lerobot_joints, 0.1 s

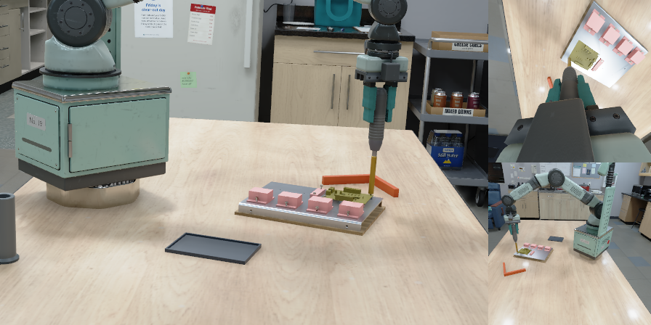R joints -50 54 -4 69 5 58 68, 408 422 203, -1 0 -100, -38 -92 0, 31. Camera 1439 -890 502, -71 66 -24, 67 74 4
{"j1.pos": -50.2, "j2.pos": 53.5, "j3.pos": -4.4, "j4.pos": 68.9, "j5.pos": 4.7, "j6.pos": 57.9, "j7.pos": 67.5, "grip.pos": 33}

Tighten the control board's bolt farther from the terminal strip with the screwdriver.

{"j1.pos": -50.4, "j2.pos": 53.9, "j3.pos": -4.6, "j4.pos": 68.8, "j5.pos": 4.5, "j6.pos": 57.7, "j7.pos": 67.7, "grip.pos": 0}
